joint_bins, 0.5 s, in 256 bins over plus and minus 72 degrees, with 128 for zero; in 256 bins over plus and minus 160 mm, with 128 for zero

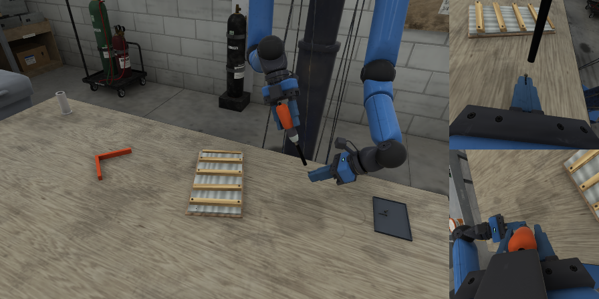R joints -25 5 113 15 -85 33, 496 38 238, 36 44 -82, 1 -88 -47, 39. L joints 14 15 63 49 -92 72, 499 142 79, 0 -78 -63, -100 0 0, 2. Torso joints 762. Base. Camera 1239 183 665, -74 -35 -58, -43 90 1

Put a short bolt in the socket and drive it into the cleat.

126 128 123 127 133 128 3 128 128 128 128 128 128 1 128 128 128 128
